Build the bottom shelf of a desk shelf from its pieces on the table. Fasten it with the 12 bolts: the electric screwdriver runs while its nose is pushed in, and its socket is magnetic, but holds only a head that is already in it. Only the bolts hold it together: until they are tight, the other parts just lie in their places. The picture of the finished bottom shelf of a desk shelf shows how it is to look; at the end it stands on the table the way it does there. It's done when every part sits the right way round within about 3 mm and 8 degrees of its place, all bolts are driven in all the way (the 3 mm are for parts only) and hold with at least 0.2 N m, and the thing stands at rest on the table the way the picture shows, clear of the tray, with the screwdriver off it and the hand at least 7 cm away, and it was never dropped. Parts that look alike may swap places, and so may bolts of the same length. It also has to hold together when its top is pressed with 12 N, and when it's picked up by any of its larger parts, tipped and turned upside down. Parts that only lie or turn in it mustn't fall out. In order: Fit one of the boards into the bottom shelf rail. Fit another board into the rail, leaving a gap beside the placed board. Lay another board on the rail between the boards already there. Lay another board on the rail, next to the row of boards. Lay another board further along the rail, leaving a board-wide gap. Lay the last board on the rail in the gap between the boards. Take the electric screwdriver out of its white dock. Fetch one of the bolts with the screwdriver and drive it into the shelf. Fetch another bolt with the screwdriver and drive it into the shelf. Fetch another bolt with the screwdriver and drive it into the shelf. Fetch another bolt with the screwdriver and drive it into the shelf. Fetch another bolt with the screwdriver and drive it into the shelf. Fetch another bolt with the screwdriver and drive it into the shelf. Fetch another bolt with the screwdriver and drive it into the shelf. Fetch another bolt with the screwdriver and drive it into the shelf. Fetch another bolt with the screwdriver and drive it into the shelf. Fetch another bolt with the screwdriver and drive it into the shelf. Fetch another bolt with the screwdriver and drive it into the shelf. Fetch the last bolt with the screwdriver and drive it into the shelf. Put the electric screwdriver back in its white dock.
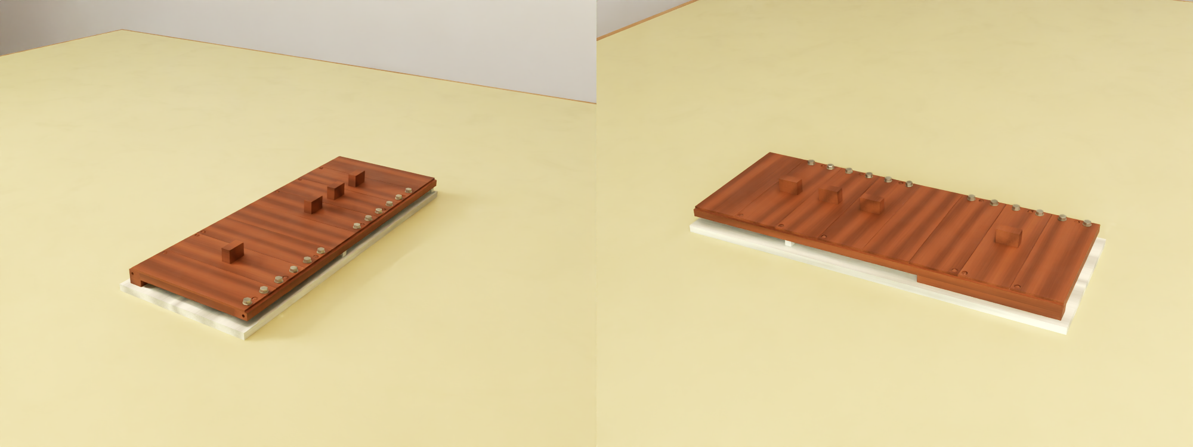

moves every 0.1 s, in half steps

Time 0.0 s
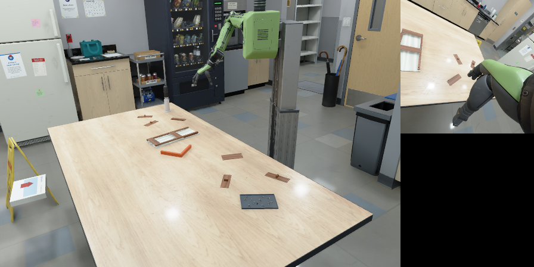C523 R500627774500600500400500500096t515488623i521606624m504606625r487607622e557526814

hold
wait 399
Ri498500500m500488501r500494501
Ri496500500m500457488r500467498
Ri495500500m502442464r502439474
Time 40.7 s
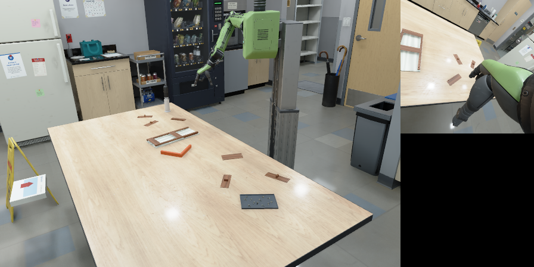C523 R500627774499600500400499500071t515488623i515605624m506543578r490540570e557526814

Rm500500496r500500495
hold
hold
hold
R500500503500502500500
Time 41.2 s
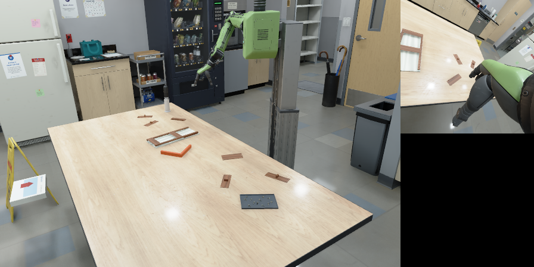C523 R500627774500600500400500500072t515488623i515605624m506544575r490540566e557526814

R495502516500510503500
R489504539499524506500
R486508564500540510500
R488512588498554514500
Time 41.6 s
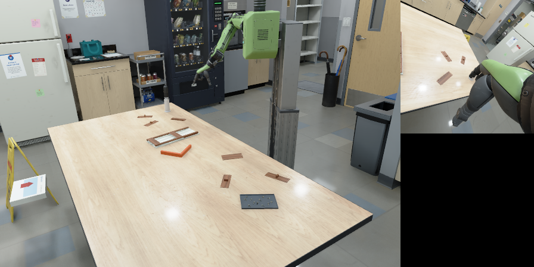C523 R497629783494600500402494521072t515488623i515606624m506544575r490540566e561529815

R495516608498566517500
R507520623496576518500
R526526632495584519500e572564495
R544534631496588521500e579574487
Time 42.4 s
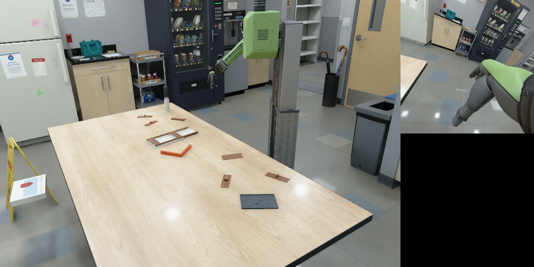C523 R517644831474596515487482597072t515488623i515606624m506544575r490540566e589556810

R588550548499566511500
R576542529499554508500
R561534516501542504500
R539522508501526502500
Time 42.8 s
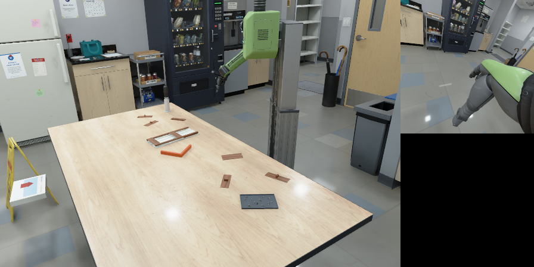C523 R531653837476594523523482596072t515488623i515606624m506544575r490540566e596568804

R518510504500512500500
hold
hold
R500500500500500500500
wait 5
R502500499t500503501i500497501
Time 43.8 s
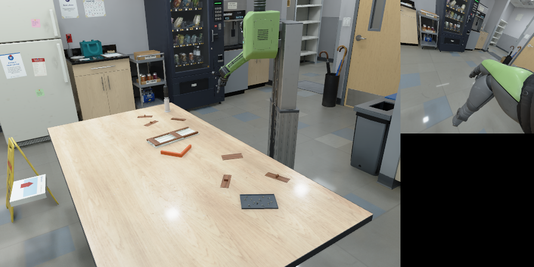C523 R533654837477594524526482595072t515488623i515606624m506544575r490540566e597569803

R512508496498508501500t500511501i500489501
R526518495498516501500t500511501i500489501
R544530491498526504500t500511500i500488497
R554536488498532504500t500509496i500487488
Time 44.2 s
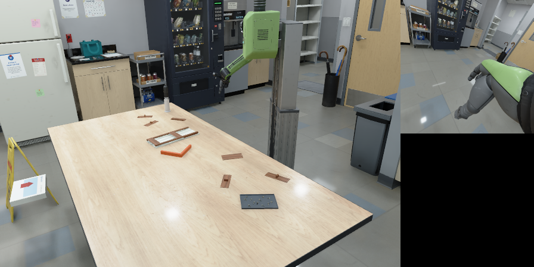C523 R536656837478594525533483593055t515499624i515594625m506544575r490540566e599573800

R560540486498536504500t500511490i500486483
R562540485500536503500t501513485i500494491
R565540482500536500500t500512496i500495502m500500498r500500499
R566538481502538499500t500519495i502485496m500500497r500500497
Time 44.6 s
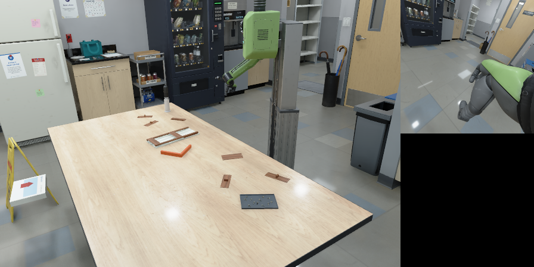C523 R551666833483594530559485579031t516516613i515579613m506544574r490540566e602580793

R564536478503538498500t502525492i505475487m500500497
R563536476503536498500t502523489i504479485m500500497r500500497
R554530478503530498500t500486497i498515501m500500502r500500502
R542522482503522498500t499478501m500500502r500500503
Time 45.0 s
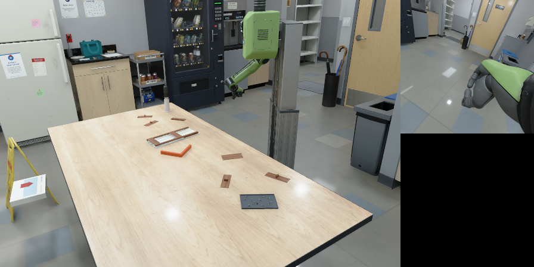C523 R564673829493593536577482562000t517536606i519559602m506544571r490540563e604587787

R525514490502514499500
Rm500500501
hold
Rm500500501
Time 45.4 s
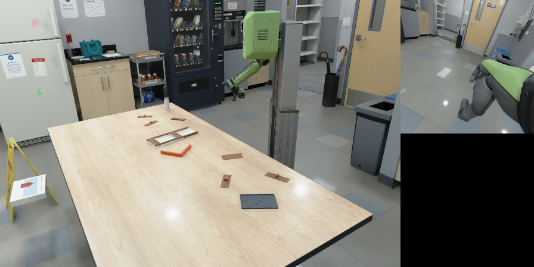C523 R568675828496593537580481557030t516516607i516579608m506544574r490540566e604588785

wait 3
B500500501
R496498498 B500500504
R490498497499498498500 B500500509
R483498498497496500500 B500500515
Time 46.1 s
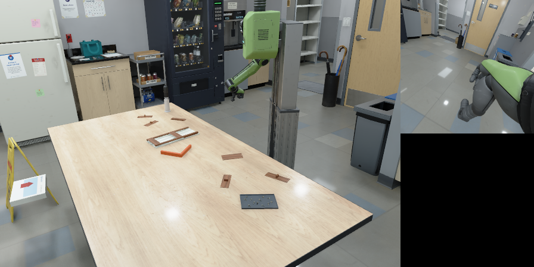C523 R565675828495593536579481558030t516516607i516579608m506544574r490540566e603589785

R479496499 B500500521
R476494498498496501500 B500500526
R476496496497496500500 B500500531
R478496494497496500500 B500500535
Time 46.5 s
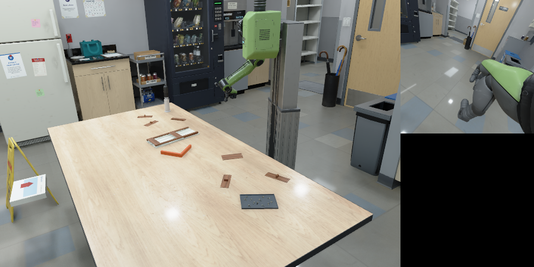C523 R548674824491594534572483567030t516516607i516579608m506544574r490540566e594589786

R478496494497496500500 B500500540
R479496496498496501500 B500500545
R481496495498496501500 B500500550
R481496492497496500500 B500500554
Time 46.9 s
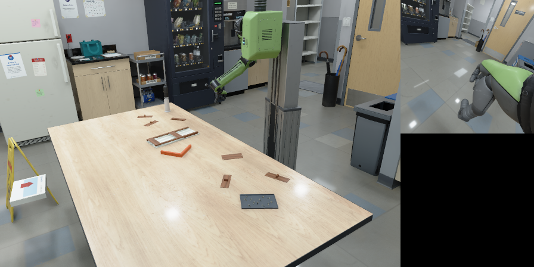C523 R526673815485594530560484578030t516516607i516579608m506544574r490540566e580590785

R481496492497496500500 B500500558
R484498492 B500500562
R484498492497496500500 B500500566
R485498491497496500500 B500500569
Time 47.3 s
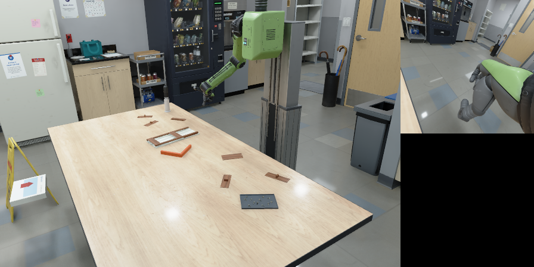C523 R501673799480595525542485590030t516516607i516579608m506544574r490540566e561591781

R487496490 B500500572
R490496490498498501500 B500500576
R490498490497496500500 B500500578
R491498492 B500500581
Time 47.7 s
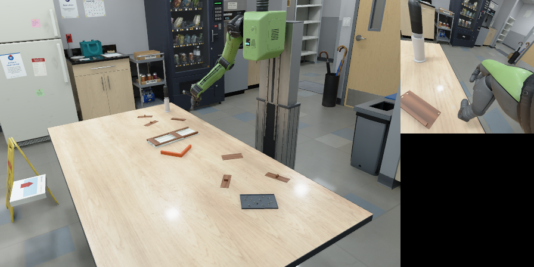C523 R479673777475595519522486597030t516516607i516579608m506544574r490540566e541591771

R493498491 B500500583
R494498492500498500500 B500500585
R494498492 B500500586
R497498492500498500500 B500500588
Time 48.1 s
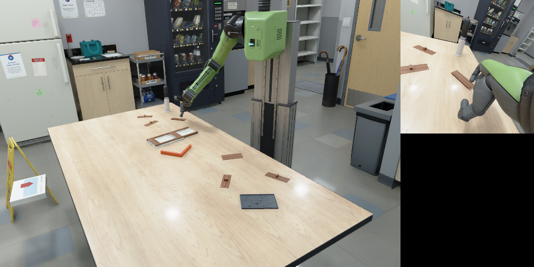C523 R458672741471595511493487599030t516516607i516579608m506544574r490540566e522592756

R499498493500498500500 B500500589
R499498496 B500500590
R499498496500498500500 B500500590
B500500590
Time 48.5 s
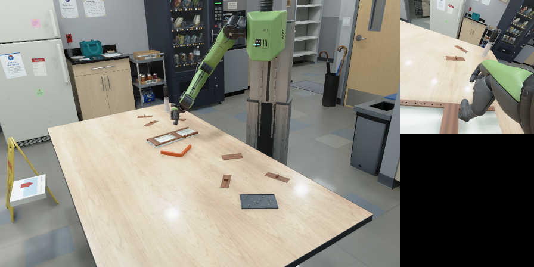C523 R449672703470595502466487593030t516516607i516579608m506544574r490540566e506592735

B500500590
B500500590
B500500589
R500500503 B500500587
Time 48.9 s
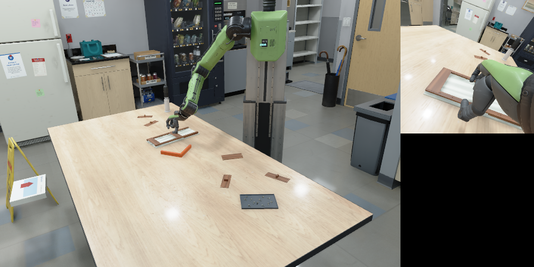C523 R450672666471595494443487581030t516516607i516579608m506544574r490540566e497592712

R499500506498502501500 B500500585
R501500507 B500500583
R501500507500502500500 B500500581
R499502508 B500500578
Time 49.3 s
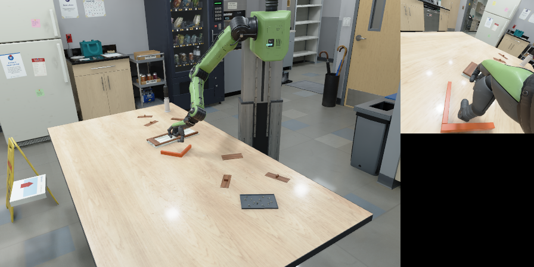C523 R459672634472595487426487567030t516516607i516579608m506544574r490540566e494591689

R497502510501502502500 B500500576
R496500511 B500500572
R496500511500502503500 B500500570
R496502511498504501500 B500500566
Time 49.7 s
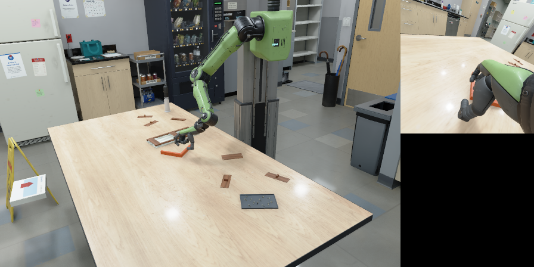C523 R472672610474595482415486551030t516516607i516579608m506544574r490540566e496591669

R495502514 B500500562
R494502515501502502500 B500500557
R491502515501504502500 B500500553
R489502516500504503500 B500500550
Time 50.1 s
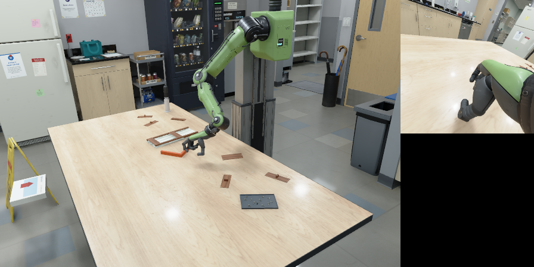C523 R484673594475595479409485539030t516516607i516579608m506544574r490540566e501591654

R489502516500504503500 B500500545
R490502513 B500500540
R489504516500504503500 B500500535
R486504518 B500500530
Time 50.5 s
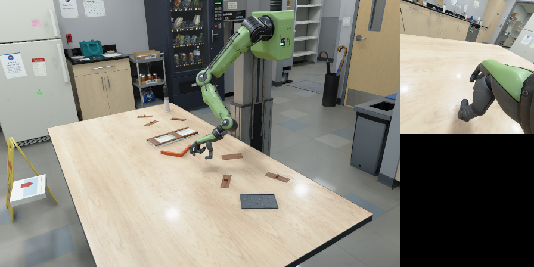C523 R493674585476594476406484530030t516516607i516579608m506544574r490540566e505590644

R486502518498504501500 B500500525
R485502517498504501500 B500500520
R487502515500504503500 B500500515
R485504517500504503500 B500500510
